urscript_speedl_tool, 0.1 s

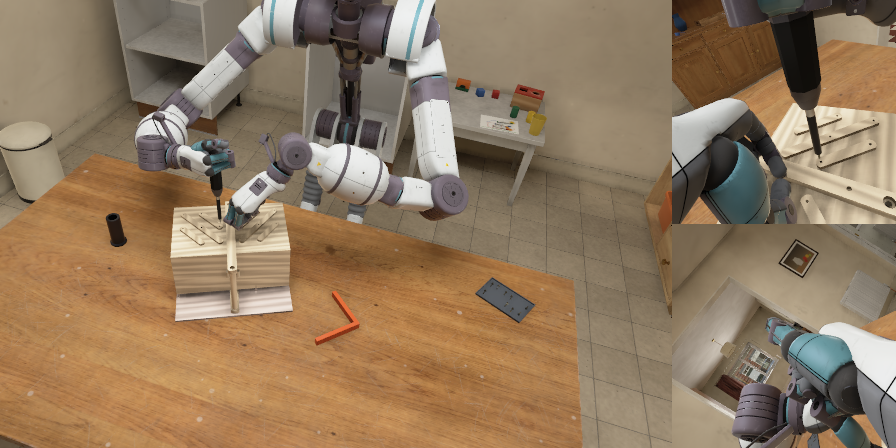R -170 753 1122, 95 -10 31, 30 -7 -95, 0, tips 84 117 98, 32 51 83, 7 44 70. L -175 949 1078, -21 96 16, 60 0 80, 0, tips 24 -46 133, 27 -71 135, 8 -54 93. Base. Camera 1150, 6 65 75, 100 -8 0

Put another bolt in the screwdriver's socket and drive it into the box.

speedl(in_tool([-0.034, -0.002, -0.009, 0.00, 0.00, 0.00]), a=5) # right
rq_move(255) # right
set_thumb([0.000, 0.000, 0.000]) # right
set_index([0.000, 0.000, 0.000]) # right
set_middle([0.000, 0.000, 0.000]) # right
speedl(in_tool([0.000, 0.000, 0.000, 0.00, 0.00, 0.00]), a=5) # left
rq_move(255) # left
set_thumb([0.000, 0.000, 0.000]) # left
set_index([0.000, 0.000, 0.000]) # left
set_middle([0.000, 0.000, 0.000]) # left
set_base([0.000, 0.000, 0.00])
